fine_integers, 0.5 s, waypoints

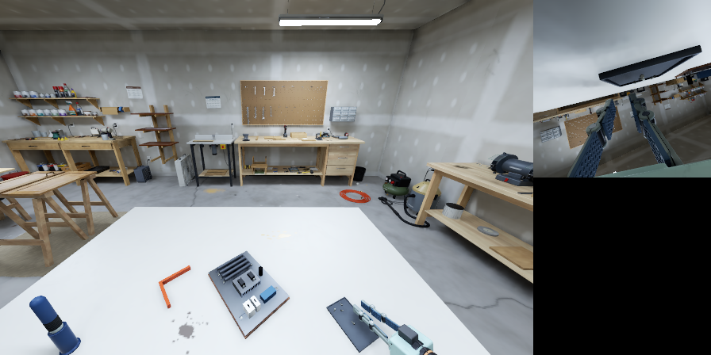R 426 -209 46, 87 38 -31, -39 92 0, 28. Base. Camera 13 135 721, 93 0 -37, 0 -100 0
42574,-20946,4589,-3812,18536,2770,2830,0,0,0

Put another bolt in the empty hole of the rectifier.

42548,-20952,4596,-3796,18538,2751,2830,-3721,3208,0
